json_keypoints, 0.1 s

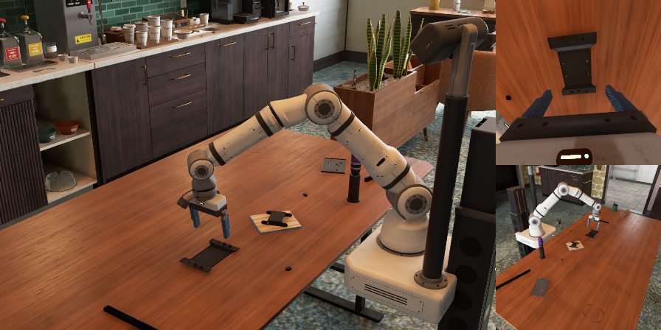R 523 361 92, 0 -17 -98, 100 0 0, 104. Base. Camera -446 1516 930, 54 -75 -39, -81 -58 0
{"arm": {"points": [523.8, 381.4, 210.5, 461.4, 360.6, 92.5, 585.4, 360.6, 92.1]}, "base": [0.0, 0.0, 0.000]}

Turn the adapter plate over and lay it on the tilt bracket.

{"arm": {"points": [522.7, 383.1, 202.3, 461.4, 361.8, 83.8, 585.4, 363.4, 84.2]}}
